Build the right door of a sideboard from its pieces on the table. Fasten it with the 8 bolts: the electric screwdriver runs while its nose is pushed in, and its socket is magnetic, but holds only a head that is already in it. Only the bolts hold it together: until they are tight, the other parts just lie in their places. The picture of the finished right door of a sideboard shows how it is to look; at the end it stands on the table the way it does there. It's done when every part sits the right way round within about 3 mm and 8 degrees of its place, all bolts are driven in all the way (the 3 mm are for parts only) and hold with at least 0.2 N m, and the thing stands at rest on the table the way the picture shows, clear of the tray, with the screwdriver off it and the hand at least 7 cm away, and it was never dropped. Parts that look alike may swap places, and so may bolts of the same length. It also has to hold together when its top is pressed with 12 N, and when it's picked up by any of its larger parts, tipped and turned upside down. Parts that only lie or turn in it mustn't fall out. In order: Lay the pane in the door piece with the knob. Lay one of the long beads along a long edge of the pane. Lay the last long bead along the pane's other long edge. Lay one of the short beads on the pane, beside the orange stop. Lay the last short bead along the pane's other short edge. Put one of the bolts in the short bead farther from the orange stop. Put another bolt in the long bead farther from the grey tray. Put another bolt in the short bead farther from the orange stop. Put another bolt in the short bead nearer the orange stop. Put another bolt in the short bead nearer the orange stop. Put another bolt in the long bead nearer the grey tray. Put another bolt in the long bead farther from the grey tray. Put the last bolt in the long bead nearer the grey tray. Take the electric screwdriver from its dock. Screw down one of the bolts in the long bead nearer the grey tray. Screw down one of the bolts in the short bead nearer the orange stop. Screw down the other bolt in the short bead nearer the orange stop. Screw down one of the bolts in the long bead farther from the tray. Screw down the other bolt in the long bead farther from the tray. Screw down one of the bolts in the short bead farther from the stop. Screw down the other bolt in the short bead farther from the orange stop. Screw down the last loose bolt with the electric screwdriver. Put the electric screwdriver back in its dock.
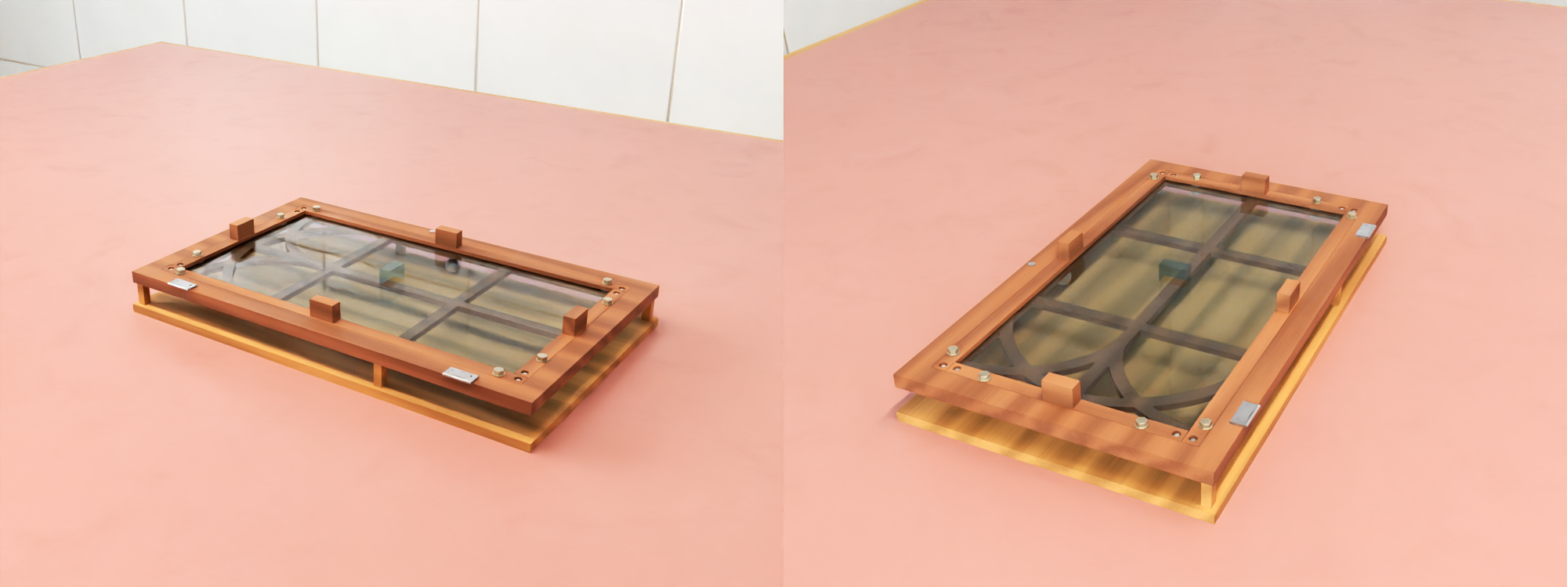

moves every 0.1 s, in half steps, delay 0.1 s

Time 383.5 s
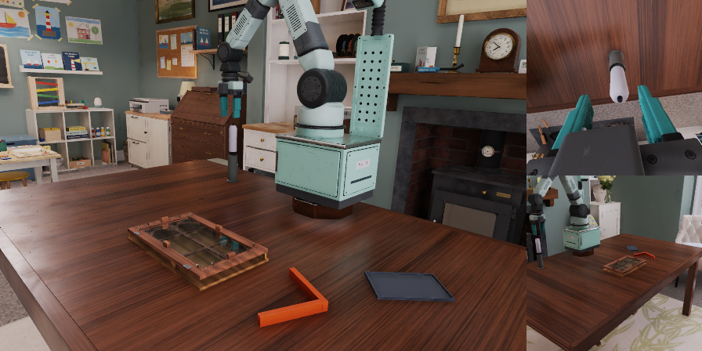C514 R471534607501600501427500568058e516420565

R507588512
R500580502
R500564500
R500548500
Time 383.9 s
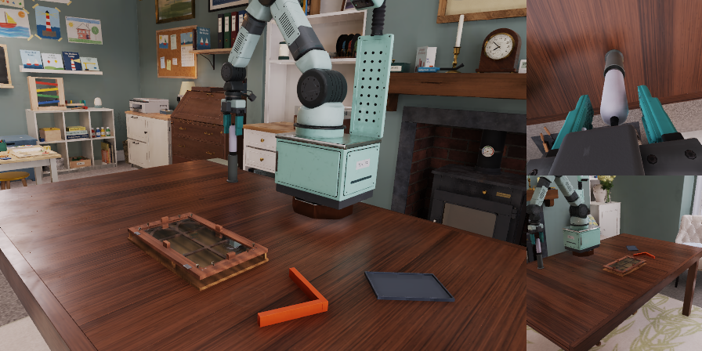C514 R472551610500600499429501570058e509427575

R500532500
R500516500
hold
hold
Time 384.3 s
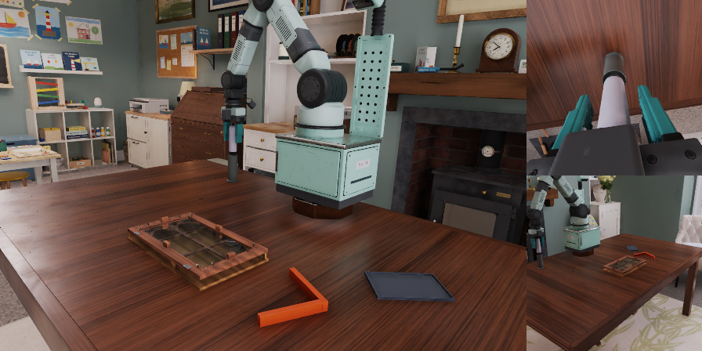C514 R472557610500600499429501570058e506431579

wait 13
R500500500500500500460
R500500500500500500460
R500500500500500500460
R500500500500500500460
R500500500500500500462
